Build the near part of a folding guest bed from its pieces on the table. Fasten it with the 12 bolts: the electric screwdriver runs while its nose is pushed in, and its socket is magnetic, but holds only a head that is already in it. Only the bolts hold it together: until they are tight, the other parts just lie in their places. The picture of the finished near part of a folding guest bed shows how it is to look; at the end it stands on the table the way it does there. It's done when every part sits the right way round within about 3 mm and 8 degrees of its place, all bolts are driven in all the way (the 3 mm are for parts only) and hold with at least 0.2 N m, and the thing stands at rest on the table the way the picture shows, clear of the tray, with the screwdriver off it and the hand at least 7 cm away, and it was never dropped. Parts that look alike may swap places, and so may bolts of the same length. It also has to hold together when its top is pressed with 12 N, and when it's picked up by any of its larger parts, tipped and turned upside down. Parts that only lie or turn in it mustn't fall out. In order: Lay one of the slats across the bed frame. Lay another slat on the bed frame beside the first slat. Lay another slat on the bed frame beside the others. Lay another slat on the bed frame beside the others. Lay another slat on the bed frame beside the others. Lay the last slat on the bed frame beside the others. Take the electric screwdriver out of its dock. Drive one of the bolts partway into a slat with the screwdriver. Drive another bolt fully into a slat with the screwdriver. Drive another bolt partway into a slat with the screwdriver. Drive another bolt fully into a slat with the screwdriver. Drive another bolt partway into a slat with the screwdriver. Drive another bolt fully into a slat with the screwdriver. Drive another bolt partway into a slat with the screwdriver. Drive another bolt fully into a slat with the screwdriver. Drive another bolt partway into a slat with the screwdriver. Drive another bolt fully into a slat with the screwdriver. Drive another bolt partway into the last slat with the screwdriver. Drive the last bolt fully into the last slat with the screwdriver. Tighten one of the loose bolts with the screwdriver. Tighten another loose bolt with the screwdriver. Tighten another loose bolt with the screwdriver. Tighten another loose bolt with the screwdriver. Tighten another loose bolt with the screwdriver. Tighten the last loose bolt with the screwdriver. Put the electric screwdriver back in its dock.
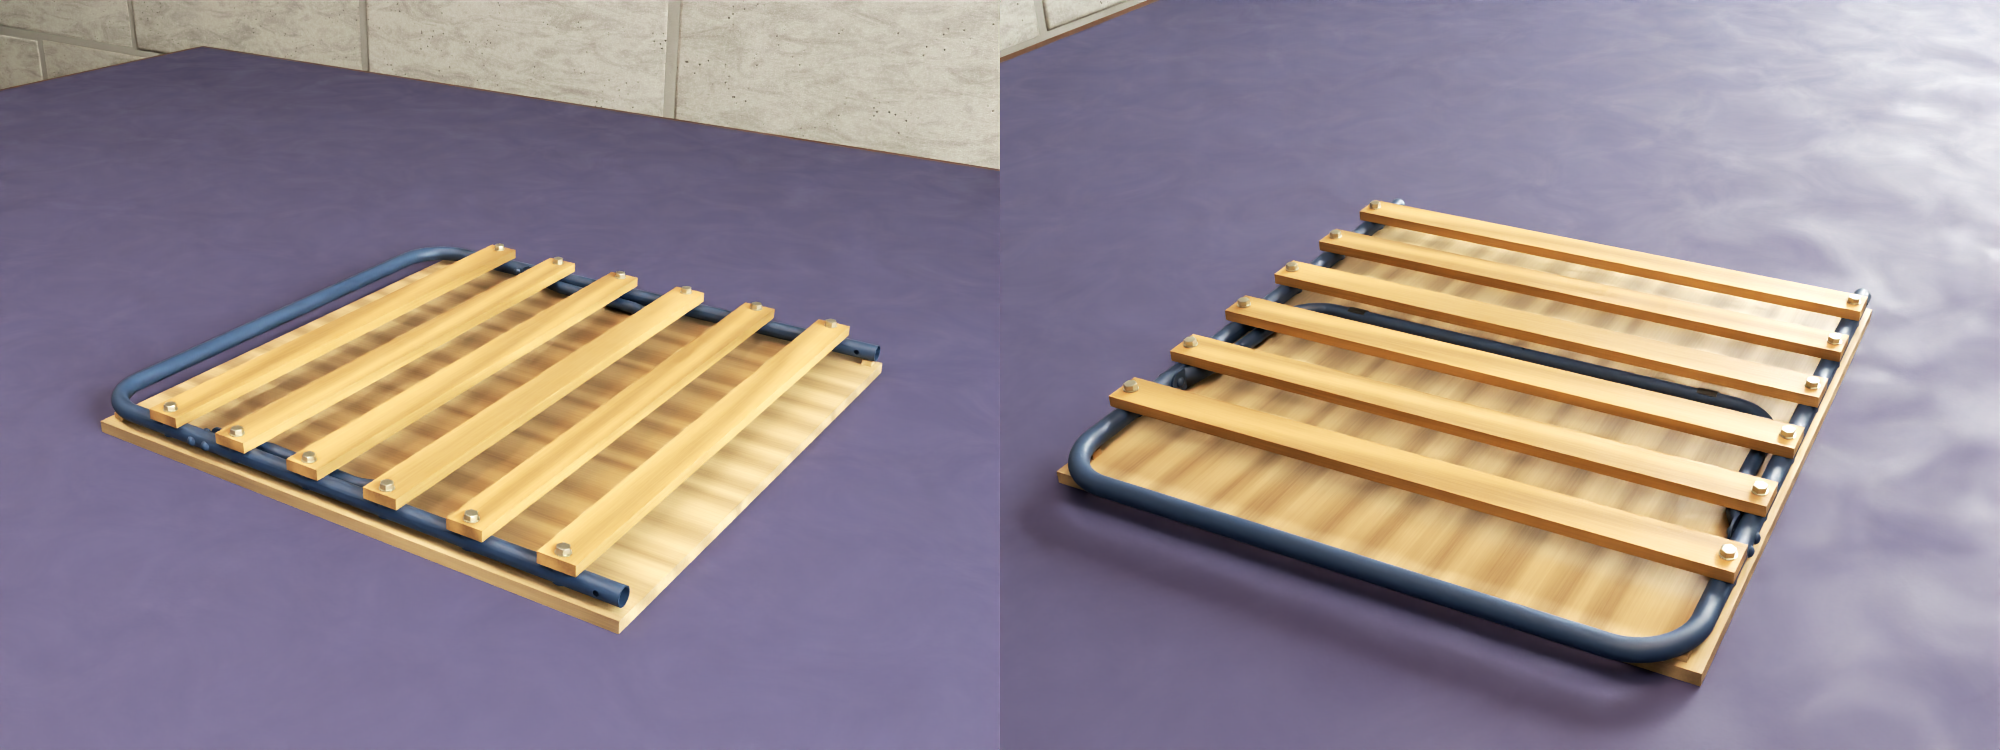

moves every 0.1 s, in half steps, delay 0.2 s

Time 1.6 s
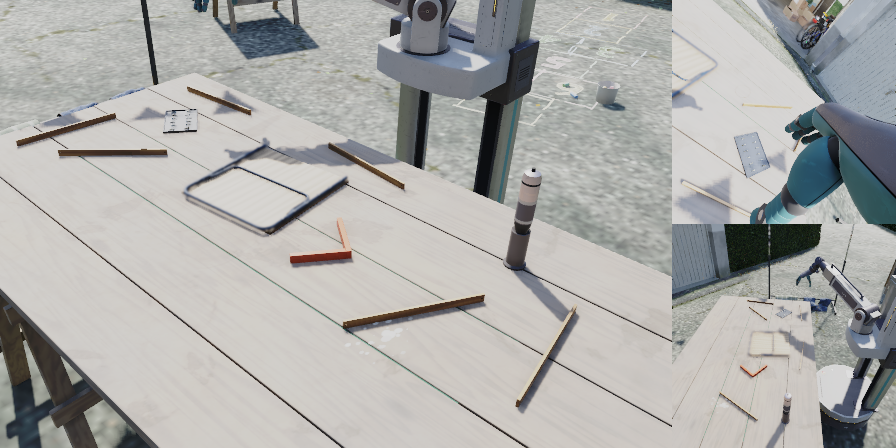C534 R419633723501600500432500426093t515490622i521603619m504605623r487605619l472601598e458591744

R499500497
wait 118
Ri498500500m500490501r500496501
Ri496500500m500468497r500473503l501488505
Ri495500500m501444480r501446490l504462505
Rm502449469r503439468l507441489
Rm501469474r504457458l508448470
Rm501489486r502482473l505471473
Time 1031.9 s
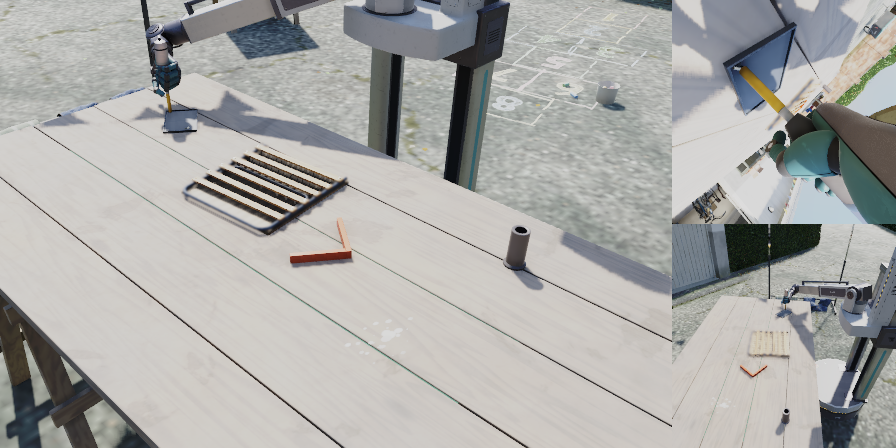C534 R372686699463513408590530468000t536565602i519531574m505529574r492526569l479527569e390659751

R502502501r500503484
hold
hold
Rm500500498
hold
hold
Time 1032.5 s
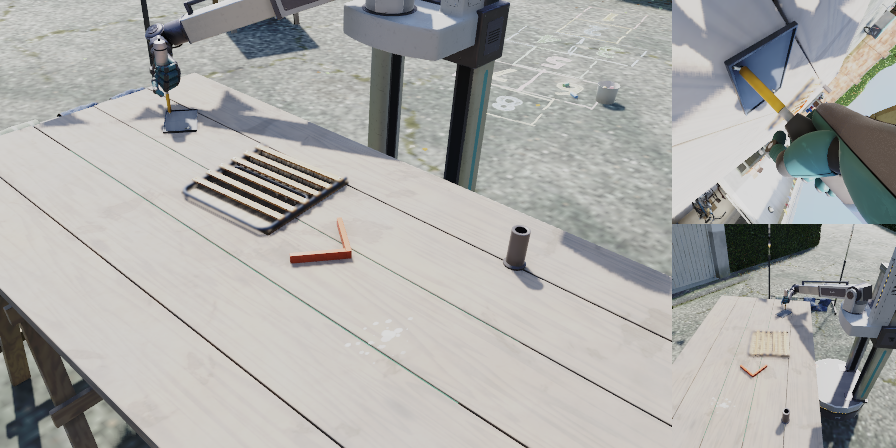C534 R372686698463513408590530469000t536565602i519531574m505528574r492526569l479527569e390659750

Rm500501499
hold
Rl504500480
hold
hold
Rt498503498
Ri501500492
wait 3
Rm500500498
Rl503501480
R501498498t499504498i501499492
R501488496503500503500
R506480494506498506500
R514480490513496513500
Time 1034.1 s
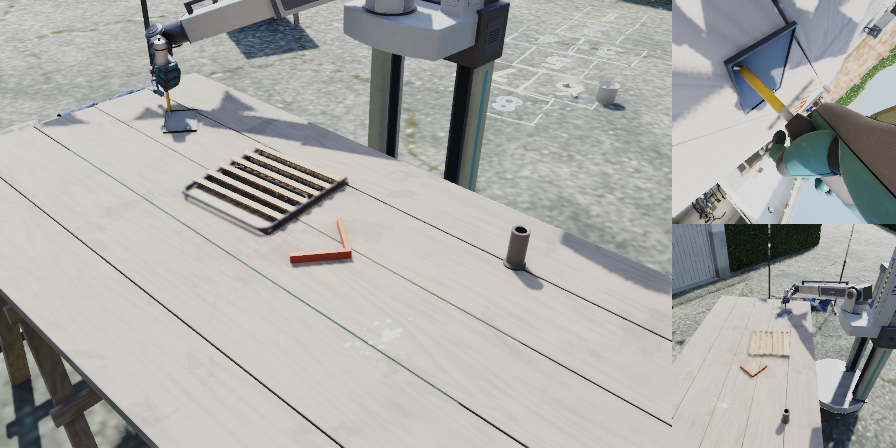C534 R372686698463513408590531469000t536565602i519532573m505529574r492526569l479527569e390659750

R522486486521494520500m500499499l503501481
R527490484526492524500
R529494483528492524500
R527500482528492524500
R527506484526492524500
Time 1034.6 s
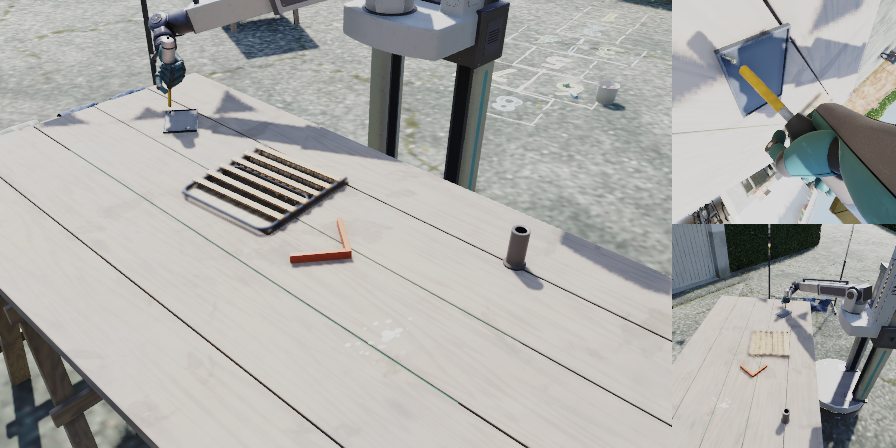C534 R377683695465521409585549479000t537565602i519532573m505528574r492526569l479527569e396650745

R528510486526492524500m500500499
R528514486528492524500t498503498
R527518488528492524500
R525522490528494524500
R524528491528494524500m500501499
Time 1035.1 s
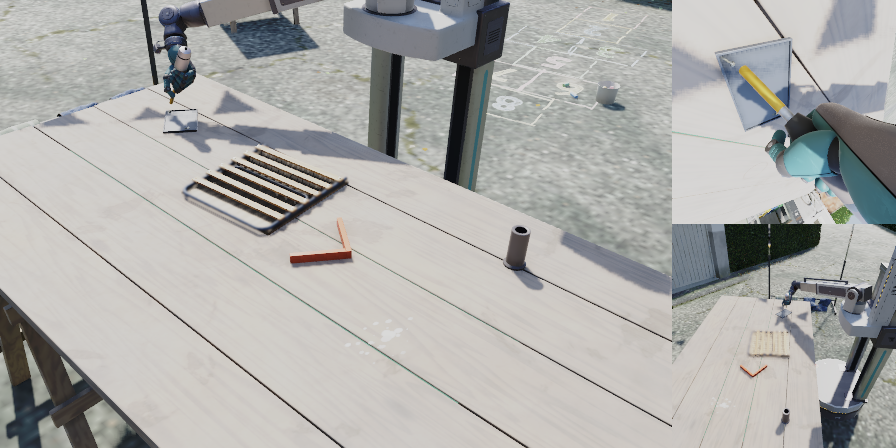C534 R384686692465533412572570498000t536565601i519532573m505528574r492526569l479527569e407642736

R524532491528494524500
R522536493526494522500
R520538496526494522500t498503499
R516534497523494519500
R514526496518494515500
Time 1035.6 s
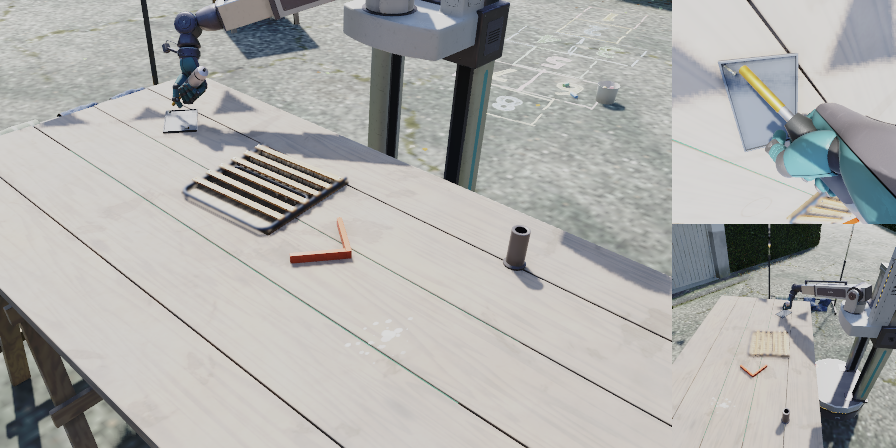C534 R390695690462544419554582519000t536565601i519532574m505529574r492526569l479527569e420642726

R510518497512496508500l503500482
R506512500509498505500l504500482
R503508499507500505500l503500482
R503504499m501500498
R501502498
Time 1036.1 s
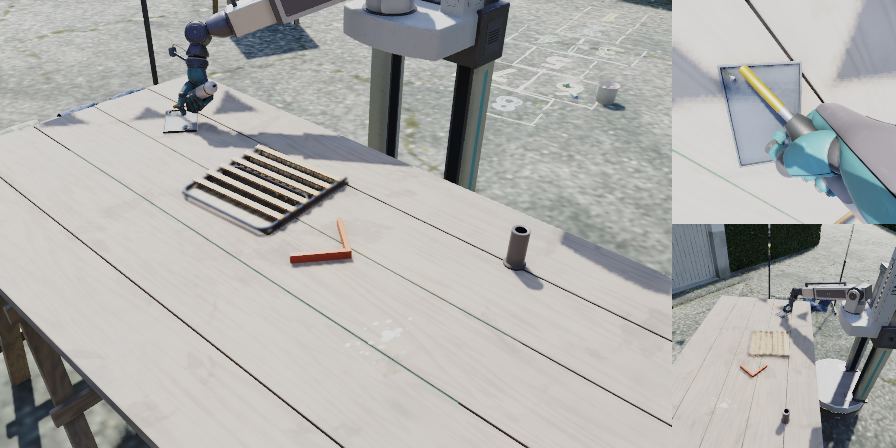C534 R393702690459549423543585531000t536565602i519532574m505529574r492526569l479527569e428645721

hold
hold
R500498500l504500482
Rm500499499
Ri500498492m499499499
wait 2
Rt497504498
hold
Rm500500498
hold
Ri501499492
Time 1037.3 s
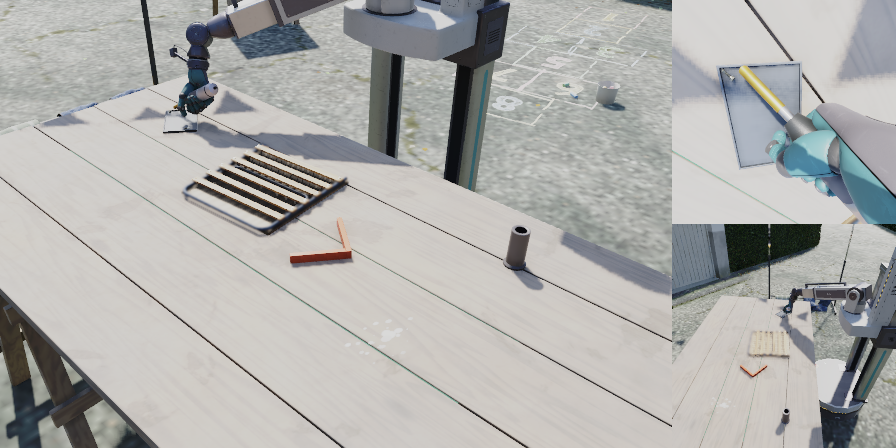C534 R393702690458549423542585531000t536565602i519531574m505529574r492526569l479527569e428645721

hold
hold
Rm500501499
hold
Rl503500483
Rl504501483
hold
Rm501500498
Rt498504498
Rl502502481
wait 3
Rt499504497l502501481
hold
Rm500499499
hold
Rl503501480
Rm499500498
hold
R501498498503498497500
R499500491508494494500
R498504487511490491500m500500499
R497504484512490489500t498503499l503501479
R496504486510490491500
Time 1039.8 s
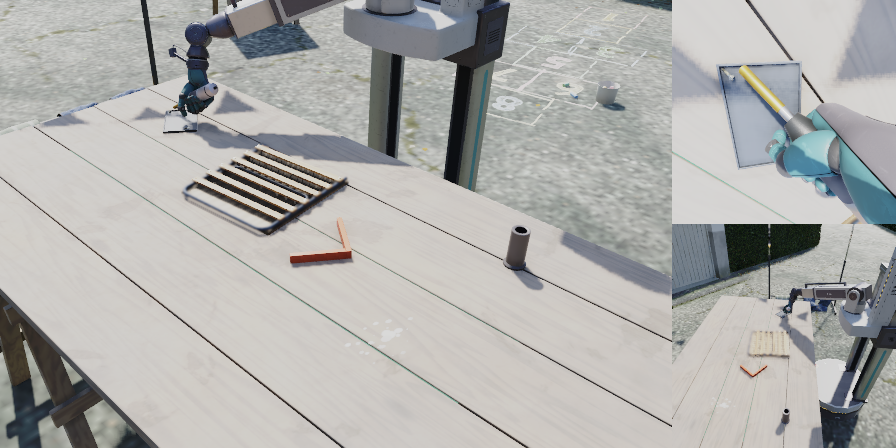C534 R393702689461551424543584534000t536566601i519531574m505529574r492526569l479527569e427645719

R496504492506494494500
R496506499
R496504501i501500492m501500499
R495504502
hold
